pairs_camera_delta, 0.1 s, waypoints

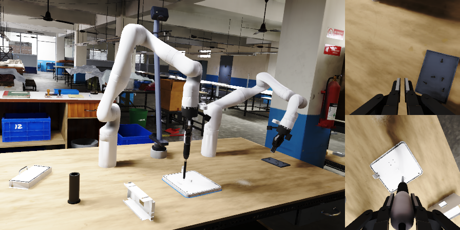R 68 104 1259, -6 98 18, -3 18 -98, 34. L 606 201 1664, -40 90 17, 60 12 79, 8. Camera 551, 8 -98 -18

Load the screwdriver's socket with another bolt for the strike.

R: position x=+0 y=-1 z=-1 rotation rx=-0.6 ry=+0.3 rz=-0.6 grip=-34 | L: position x=+59 y=+4 z=+62 rotation rx=-2.8 ry=+11.1 rz=-13.7 grip=+1
